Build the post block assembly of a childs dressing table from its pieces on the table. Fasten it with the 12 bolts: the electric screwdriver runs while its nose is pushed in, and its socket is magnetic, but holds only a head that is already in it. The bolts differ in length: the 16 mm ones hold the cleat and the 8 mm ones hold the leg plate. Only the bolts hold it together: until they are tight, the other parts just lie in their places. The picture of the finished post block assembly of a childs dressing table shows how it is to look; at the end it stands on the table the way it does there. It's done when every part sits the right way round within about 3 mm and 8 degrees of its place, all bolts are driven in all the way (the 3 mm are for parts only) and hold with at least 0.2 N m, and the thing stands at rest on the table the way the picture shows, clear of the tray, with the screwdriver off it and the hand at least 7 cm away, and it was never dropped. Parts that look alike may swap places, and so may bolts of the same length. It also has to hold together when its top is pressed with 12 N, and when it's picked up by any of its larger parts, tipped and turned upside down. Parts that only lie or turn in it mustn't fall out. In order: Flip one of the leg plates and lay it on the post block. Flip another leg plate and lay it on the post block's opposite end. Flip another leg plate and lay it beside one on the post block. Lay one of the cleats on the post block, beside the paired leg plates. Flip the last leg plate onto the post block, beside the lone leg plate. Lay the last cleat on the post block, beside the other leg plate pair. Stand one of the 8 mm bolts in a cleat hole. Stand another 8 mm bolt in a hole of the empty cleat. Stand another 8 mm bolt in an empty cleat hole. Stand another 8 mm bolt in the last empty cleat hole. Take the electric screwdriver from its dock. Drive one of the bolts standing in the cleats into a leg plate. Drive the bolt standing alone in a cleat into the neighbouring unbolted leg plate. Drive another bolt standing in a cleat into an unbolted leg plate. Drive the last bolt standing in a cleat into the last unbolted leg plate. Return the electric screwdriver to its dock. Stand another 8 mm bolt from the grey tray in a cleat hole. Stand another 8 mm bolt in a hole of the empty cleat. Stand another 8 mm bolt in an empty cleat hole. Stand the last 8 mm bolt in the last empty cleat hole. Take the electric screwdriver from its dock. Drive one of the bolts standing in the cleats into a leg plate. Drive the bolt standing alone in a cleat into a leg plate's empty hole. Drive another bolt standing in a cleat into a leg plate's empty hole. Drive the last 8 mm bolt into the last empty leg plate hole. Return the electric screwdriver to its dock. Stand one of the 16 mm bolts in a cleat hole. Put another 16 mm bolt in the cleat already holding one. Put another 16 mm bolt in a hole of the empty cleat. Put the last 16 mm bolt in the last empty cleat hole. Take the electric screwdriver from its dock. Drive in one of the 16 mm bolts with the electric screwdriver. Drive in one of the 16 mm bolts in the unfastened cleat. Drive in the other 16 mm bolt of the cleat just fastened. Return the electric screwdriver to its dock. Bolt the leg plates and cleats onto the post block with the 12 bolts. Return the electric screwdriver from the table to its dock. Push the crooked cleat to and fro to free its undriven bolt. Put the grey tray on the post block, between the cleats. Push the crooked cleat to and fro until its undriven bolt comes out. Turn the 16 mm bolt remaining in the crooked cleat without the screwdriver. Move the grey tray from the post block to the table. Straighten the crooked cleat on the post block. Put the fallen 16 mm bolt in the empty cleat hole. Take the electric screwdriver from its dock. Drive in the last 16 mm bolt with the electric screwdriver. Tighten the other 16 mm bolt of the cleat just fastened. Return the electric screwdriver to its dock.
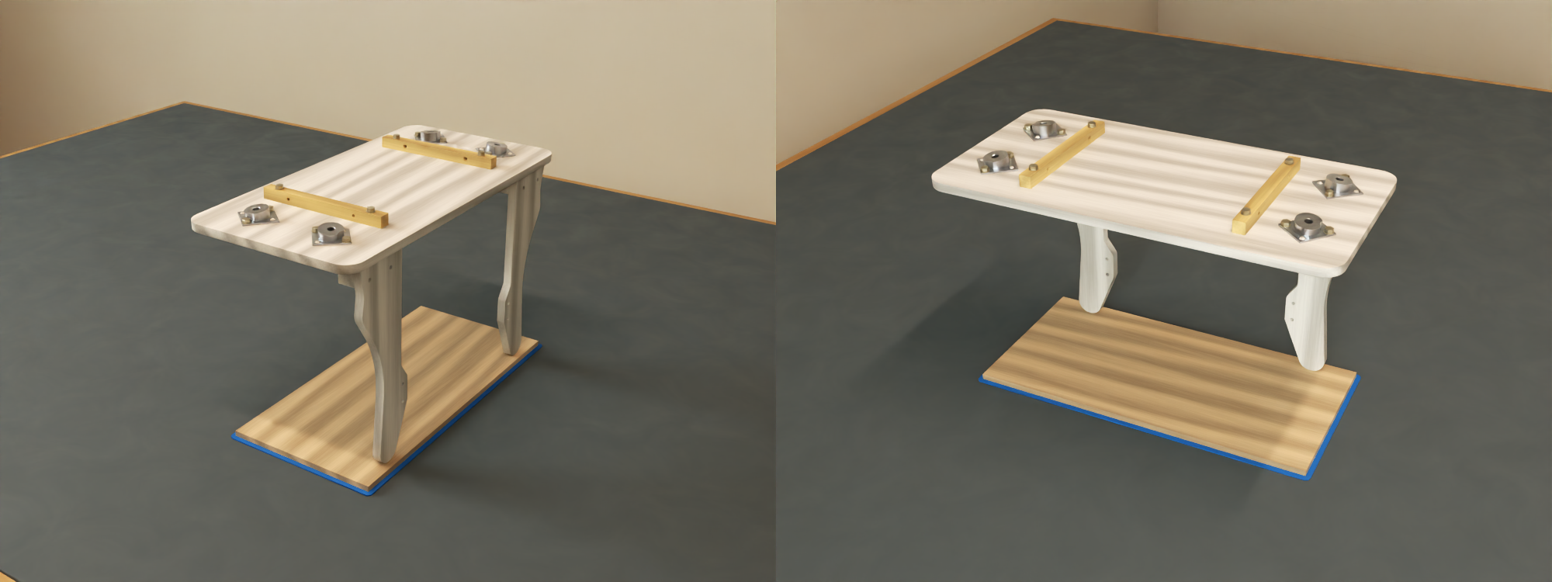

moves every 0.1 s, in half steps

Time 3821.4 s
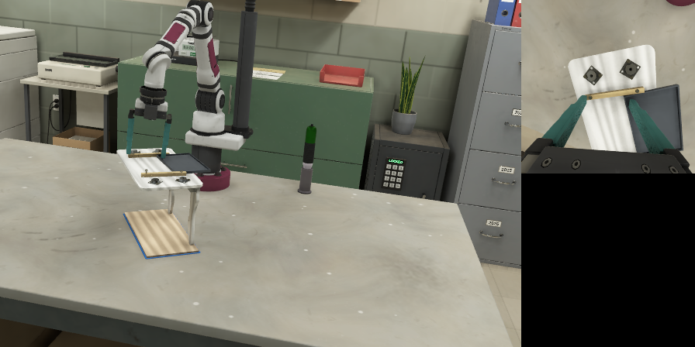C519 R432616617492600499599508515079

R500502500
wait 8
R500500500500500500492
hold
R497500500501500502483
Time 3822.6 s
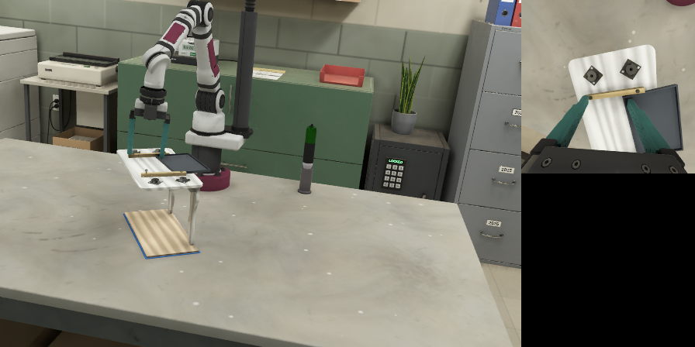C519 R432616617492600499599508515073

R497500500
hold
hold
hold
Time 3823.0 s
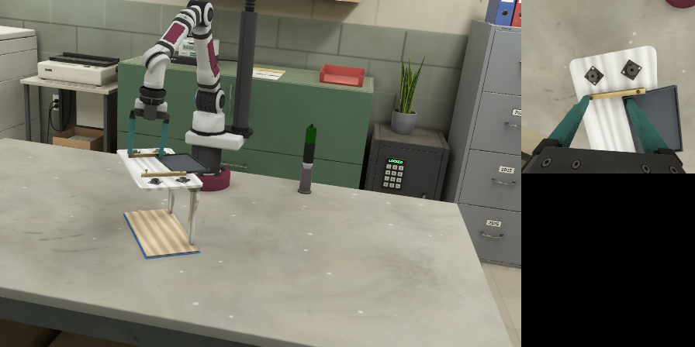C519 R432616617492600500598508516070

hold
hold
hold
hold
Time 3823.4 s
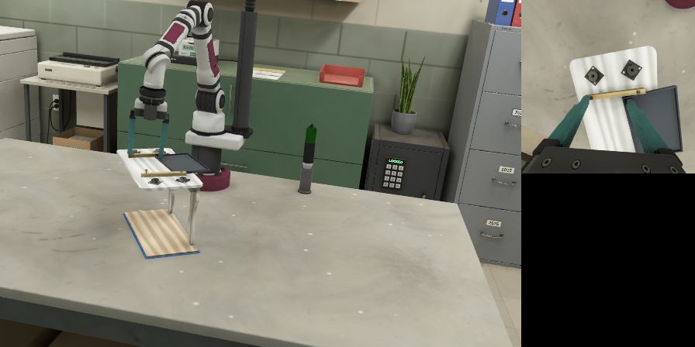C519 R432616617492600500598508516070

hold
hold
hold
hold
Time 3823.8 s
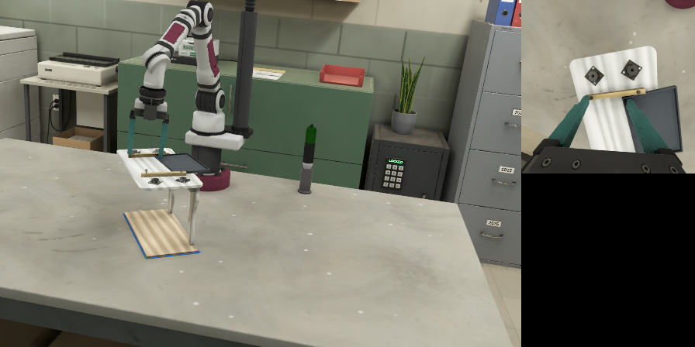C519 R432616617492600500598508516069

hold
hold
hold
hold
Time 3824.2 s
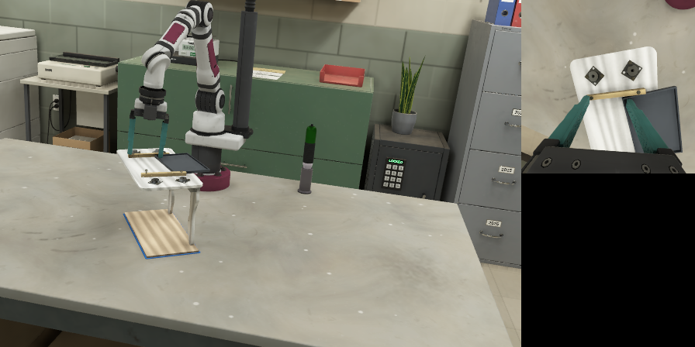C519 R432616617492600500598508517069

hold
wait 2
R500500497
hold
hold
